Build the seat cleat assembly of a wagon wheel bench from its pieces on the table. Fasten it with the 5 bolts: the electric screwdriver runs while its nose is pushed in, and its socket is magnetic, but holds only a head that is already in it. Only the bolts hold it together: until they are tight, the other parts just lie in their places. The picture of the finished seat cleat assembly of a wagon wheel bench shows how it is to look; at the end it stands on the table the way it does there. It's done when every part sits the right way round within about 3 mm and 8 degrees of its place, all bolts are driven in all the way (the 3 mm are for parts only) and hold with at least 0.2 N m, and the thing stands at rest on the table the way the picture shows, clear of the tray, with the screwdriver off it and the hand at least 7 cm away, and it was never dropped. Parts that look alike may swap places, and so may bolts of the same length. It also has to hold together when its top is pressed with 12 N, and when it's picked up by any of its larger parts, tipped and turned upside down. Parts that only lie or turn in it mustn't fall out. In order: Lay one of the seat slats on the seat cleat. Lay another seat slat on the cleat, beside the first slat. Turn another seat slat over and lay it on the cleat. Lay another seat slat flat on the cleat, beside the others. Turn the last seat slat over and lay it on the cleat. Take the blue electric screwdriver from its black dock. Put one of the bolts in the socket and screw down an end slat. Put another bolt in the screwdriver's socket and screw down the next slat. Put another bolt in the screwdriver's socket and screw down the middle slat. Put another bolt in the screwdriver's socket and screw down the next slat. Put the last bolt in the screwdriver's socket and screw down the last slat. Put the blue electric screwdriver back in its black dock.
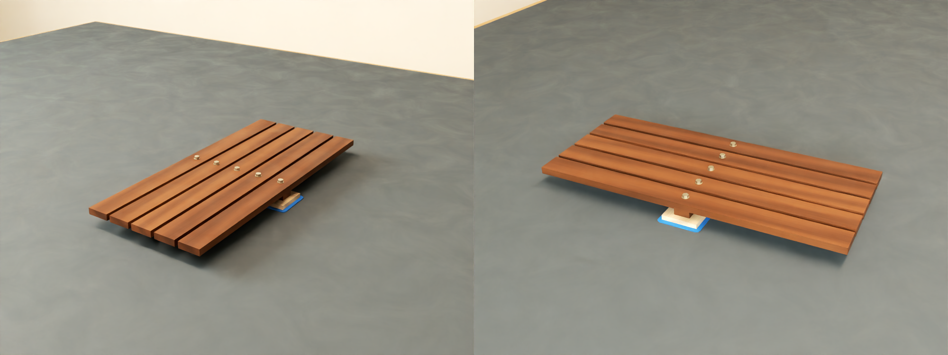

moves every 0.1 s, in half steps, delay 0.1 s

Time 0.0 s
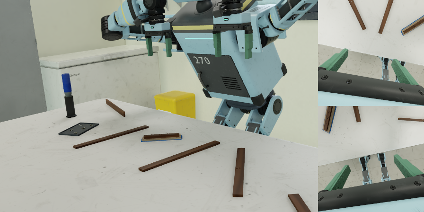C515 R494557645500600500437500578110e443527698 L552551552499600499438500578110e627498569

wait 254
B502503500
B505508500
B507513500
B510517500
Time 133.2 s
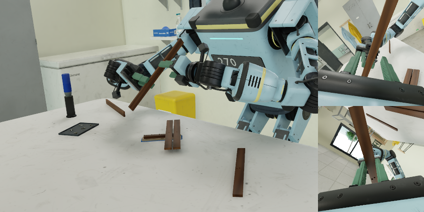C515 R485571579563510423548573549023e470584694 L499560577438499579555571544050e608580531

R514486498493500487500
hold
R501498498498500499500
R500500500
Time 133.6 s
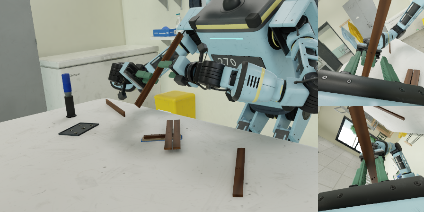C515 R488568579563501423554571545023e472588694 L499560578438500579555571544050e607580531

hold
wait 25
L499500502
L495500509
L489500517499500502500
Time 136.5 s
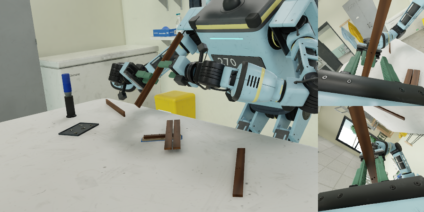C515 R488568579563501423554571545023e473588694 L499560578438500579555571544050e607580531

L484500523e482498504
L481502524500500503500
L485502519
L490502513
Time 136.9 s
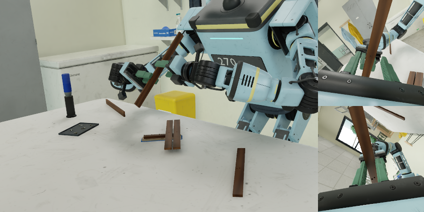C515 R488568579563501423554571545023e473588694 L496560582438499579555572543050e604580532

hold
L499500502
L500500500500500500460
L500500500500500500460
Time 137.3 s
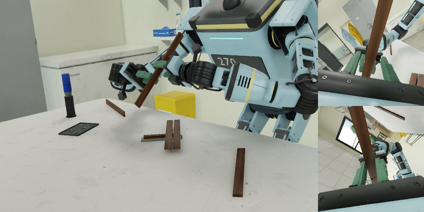C515 R488568579563501423554571545023e473588694 L494561584438499579554572544050e602581532

L500500500500500500460
L500500500500500500468
hold
hold
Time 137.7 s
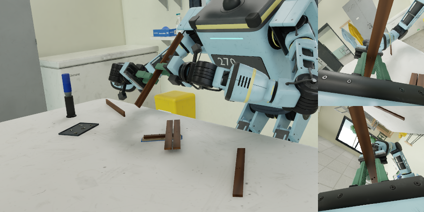C515 R488568579563501423554571545023e473588694 L494561584438498579554572544023e602581532

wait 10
R500500500501500498522
hold
hold
hold
R500500500
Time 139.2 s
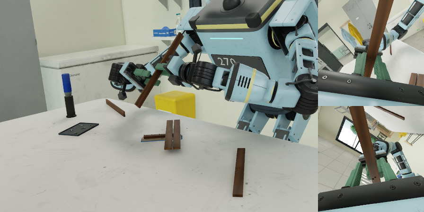C515 R488568579563501423554571545045e473588694 L494561584439499579554572544023e602581532

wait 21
R499500502 L501500498
R495500506 L505500494498500499500
R489500514 L507504488497500498500
R482500526 L508512486491500493500
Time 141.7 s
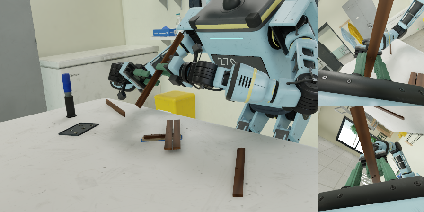C515 R487568579563501423554571545045e472588694 L495561583438500579555572543023e603580532

R474500536 L507522488482502484500e505460478
R464502545500500503500 L503536492475504473500
R458504553505500507503 L495548496466506466500
R453510560511500511500 L490558500459506458500
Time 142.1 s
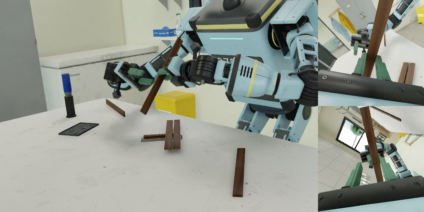C515 R482568586563502423554571545045e472587700 L496565581440515579563570534023e603573528

R454516565518498519500 L487560500455504454500e446420491
R449528574526498528500 L490560500454504456500
R447536580533498536500 L494556501455504457500
R442542587538496543500e477432555 L494556501455502457500
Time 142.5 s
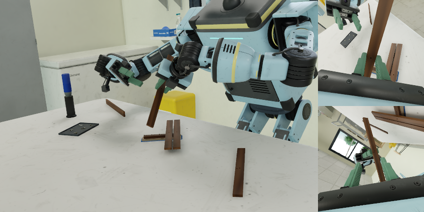C515 R470573603561525425541571557048e468580711 L494579581457560568586550509023e593558527

R441540588539496544500 L494552498454502458500e426438526
R436538590541496542500 L492550497455502460500
R435536592541494542500 L492548497455502460500
R434536593542492541500 L494550498454502461500
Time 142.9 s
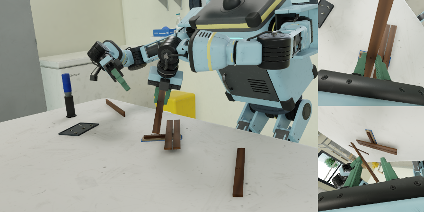C515 R457581622549562439518561577048e464566722 L492591581482588543597522496023e578547532

R436534594542492541500 L494550498454500461500
R438530591540492539500 L493552499456500462500e419478574
R439528587540492537500e498470516 L493550499461500469500
R436528590541492538500 L494550498472500480500
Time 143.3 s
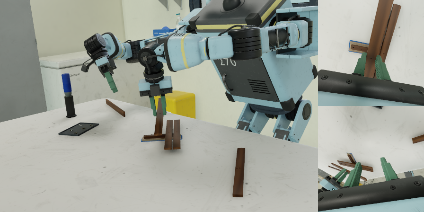C515 R443588642530589464498538593048e464559727 L491602580509599512599492493023e560541546

R435524589541492538500 L497548498483502489500
R445524579538492533500 L501546498
R455520566533492526500 L500538500498500499500
R468514546524494519500 L500526500
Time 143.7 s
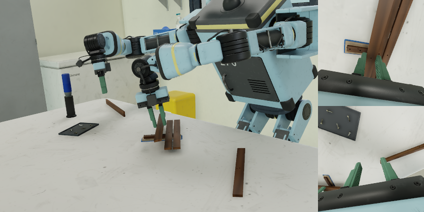C515 R431593660507599493487508599048e464554730 L490611580516599501598484494023e553544554

R482510526514496511500 L500516500500500500500
R491506511 L500508500
R498502503502500501500 L500502500
hold
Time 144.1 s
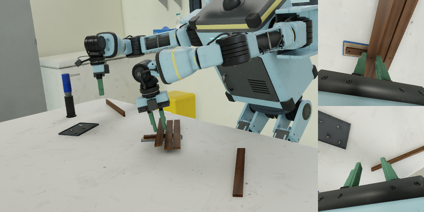C515 R427595665500600502484498599048e464554731 L490615580516599501598484494023e553546554

hold
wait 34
L500502500
L500506500500500497500
L500510500
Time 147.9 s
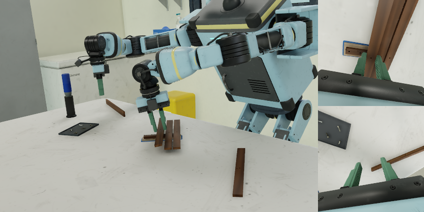C515 R427595665500600502484498599048e464554731 L490615580516599501598484494023e553546554

L500510500500500497500
L500508500
L500506500
L500506500
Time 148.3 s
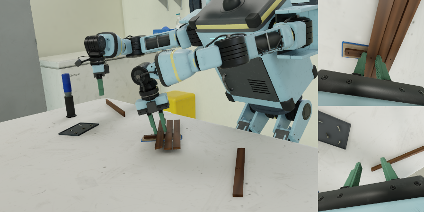C515 R427595665500600502484498599048e464554731 L490617580518598501598482494023e552547556

L502506501
L502504501
hold
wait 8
L500502500500500500514
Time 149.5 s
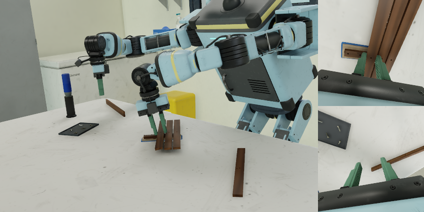C515 R427595665500600502484498599048e464554731 L490617580518598501598482494023e552548556

L501502498500500500506
hold
hold
hold
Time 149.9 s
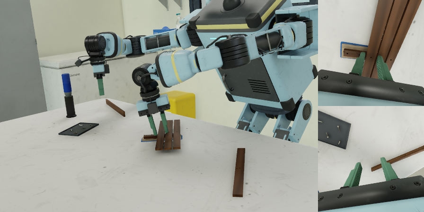C515 R427595665500600502484498599048e464554731 L491618579518598501598482494029e552548555

L497500500
hold
hold
hold
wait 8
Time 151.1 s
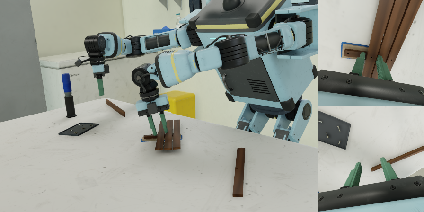C515 R427595665500600502484498599048e464554731 L490618580518598501598482494029e552548556

hold
hold
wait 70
R502500501500498500505
R503502505500492500500 L500492500
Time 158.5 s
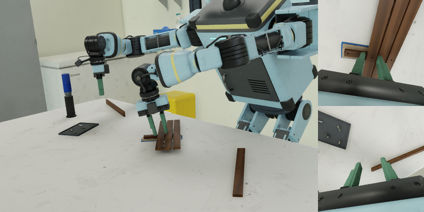C515 R427595665500600502484498599048e464554731 L490618580518598501598482494029e552548556

R510504513500482500500 L502482501
R520506523500464500497 L502468501
R530508534499450502500 L501458498e501472496
R535510543500438500500 L500454500
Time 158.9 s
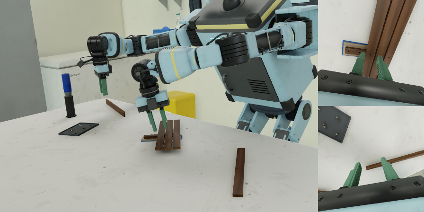C515 R430596668499600501465499594050e465553735 L491613580518598501598482494029e552546555

R538512548500430500500 L500456500
R542512551500424500500 L500468500
R543510555500420500500 L498478499
R545510556501418498500 L500490500
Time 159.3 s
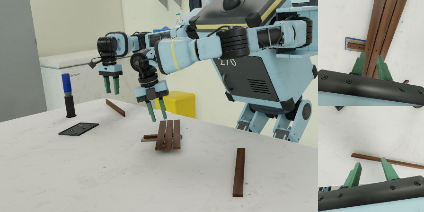C515 R439598678498600500423498563050e472550747 L491605580518598501598482494029e553541554

R546510554501418498500
R545510553500418500500
R542508553500420500500
R540514549501428498500
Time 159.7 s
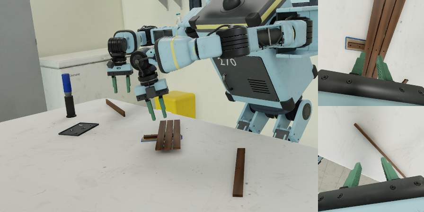C515 R449601690498600500400498507050e481544759 L490604579518598501598482494029e553540554

R533520542501440498500
R525526530498454499500
R517526521498468499500
R509524512500484500500e508502506
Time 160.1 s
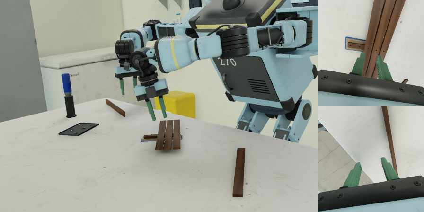C515 R456605698499600499406499467050e489536767 L491604580518598501598482494029e553540554

R502520504500494500500
hold
hold
R501500498
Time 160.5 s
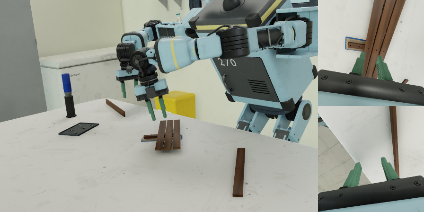C515 R456608699500600499407499462050e490537768 L490604580518598501598482494029e553541554

hold
hold
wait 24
R496502499
R488504493
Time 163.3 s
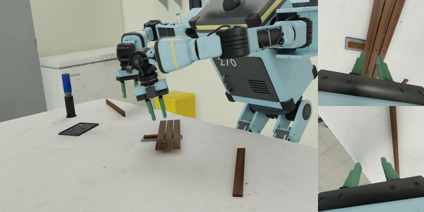C515 R456608699500600499407499463050e490537767 L490604580518598501598482494029e553541554

R471506482
R450506473
R438510469503500500500
R439514467
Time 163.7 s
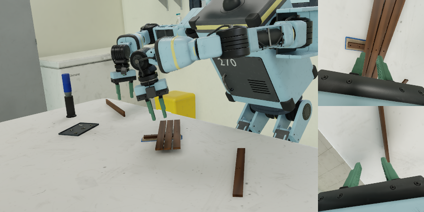C515 R450609695500600499407499462050e485541764 L491604580518598501598482494029e553541554

R451520472502498501484
R468528482
R483534492
R495536496
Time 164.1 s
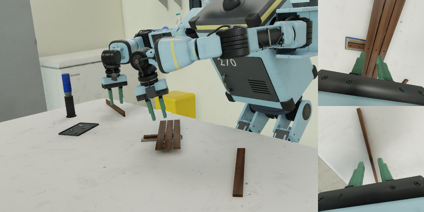C515 R439615690500600500408500462034e478548756 L490604579518598501598482494029e553541554

R501528498
R502518501
R502510501
hold
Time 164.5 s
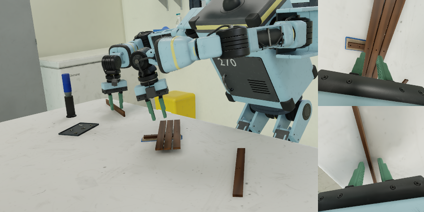C515 R439620689500600500408500462034e477550755 L490604579518598501598482494029e553541554

hold
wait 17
R500500500500500500466
hold
hold
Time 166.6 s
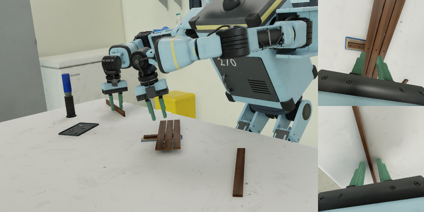C515 R439620689500600500408500462023e478550755 L490604580518598501598482494029e553541554

hold
hold
hold
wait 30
R500498500 L500498500501498498521
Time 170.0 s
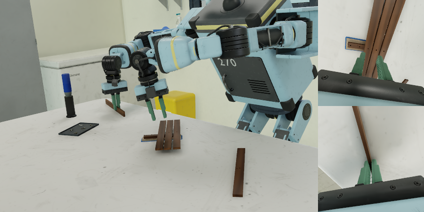C515 R439620689500600500408500462006e478550755 L490604580518598501598482494029e553541554

R500492500 L501490498503490500500
R501484498 L501480498506482499500
R502470497498500499500 L502466494508468499500e510484487
R507456491498498499500 L505452491512452497500
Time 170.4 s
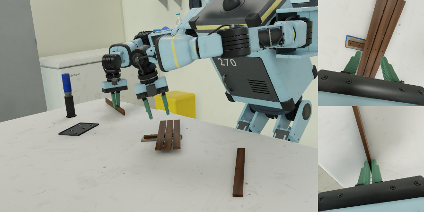C515 R440618689500600500408500462006e478550755 L491601579518598506598481503050e553540553

R514448476496492499500 L504436488516438492500
R522448459491488498500 L506424487520430488500
R532450441487482497500 L503420487521428486500e519474479
R543456427484478498500e485500480 L501420488522428482500
